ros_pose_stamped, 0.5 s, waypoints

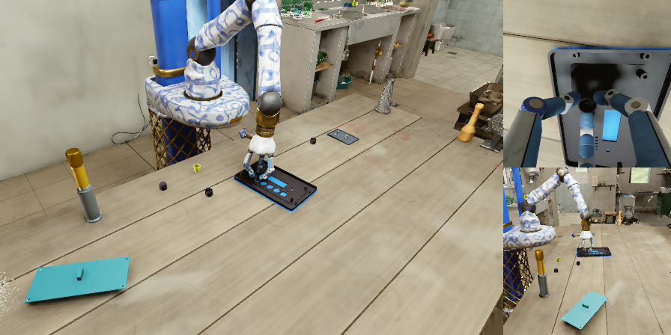R 486 -75 28, 1 -13 -99, 39 91 -12, 20, tips 0 -18 146, 16 9 146, -16 8 146. Base. Camera 1132 -711 679, -60 56 -57, 66 75 4
pose: {position: {x: 0.4855, y: -0.0754, z: 0.0283}, orientation: {x: 0.198, y: 0.978, z: -0.064, w: 0.019}}
gripper: {position: 0.0199}
thumb: {thumb_x: 0.0000, thumb_y: -0.0178, thumb_z: 0.1456}
index: {index_x: 0.0156, index_y: 0.0089, index_z: 0.1458}
middle: {middle_x: -0.0160, middle_y: 0.0084, middle_z: 0.1459}
base: {forward: 0.0000, left: 0.0000, turn_left: 0.000}

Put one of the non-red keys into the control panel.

pose: {position: {x: 0.4862, y: -0.0761, z: 0.0270}, orientation: {x: 0.199, y: 0.980, z: -0.025, w: 0.008}}
gripper: {position: 0.0050}
thumb: {thumb_x: 0.0000, thumb_y: -0.0107, thumb_z: 0.1425}
index: {index_x: 0.0077, index_y: 0.0030, index_z: 0.1418}
middle: {middle_x: -0.0084, middle_y: 0.0036, middle_z: 0.1426}
